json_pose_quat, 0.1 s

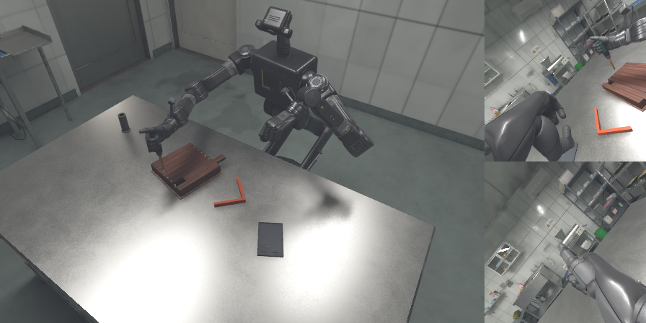R 789 3 260, 50 87 1, 87 -50 3, 0, tips 65 95 80, 22 43 70, 5 42 70, -11 40 70, -29 46 72. L 488 298 274, 30 -6 -95, -93 20 -31, 5, tips 17 -32 106, 18 -62 108, 6 -43 74, -10 -40 66, -21 -39 60. Base. Camera 1242 891 1059, -53 -51 -68, -70 72 1
{"right": {"position": [0.789, 0.003, 0.260], "rotation": [0.348, -0.603, -0.362, -0.620], "gripper": 0.000, "thumb": [0.065, 0.095, 0.080], "index": [0.022, 0.043, 0.070], "middle": [0.005, 0.042, 0.070], "ring": [-0.011, 0.040, 0.070], "little": [-0.029, 0.046, 0.072]}, "left": {"position": [0.488, 0.298, 0.274], "rotation": [0.099, -0.620, 0.769, -0.122], "gripper": 0.005, "thumb": [0.017, -0.032, 0.106], "index": [0.018, -0.062, 0.108], "middle": [0.006, -0.043, 0.074], "ring": [-0.010, -0.040, 0.066], "little": [-0.021, -0.039, 0.060]}, "base": [0.000, 0.000, 0.000]}

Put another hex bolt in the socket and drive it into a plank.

{"right": {"position": [0.789, -0.004, 0.260], "rotation": [0.356, -0.599, -0.354, -0.624], "thumb": [0.064, 0.095, 0.080], "index": [0.022, 0.045, 0.067], "middle": [0.005, 0.043, 0.067], "ring": [-0.011, 0.041, 0.066], "little": [-0.029, 0.046, 0.071]}, "left": {"gripper": 0.006, "thumb": [0.017, -0.032, 0.107]}}
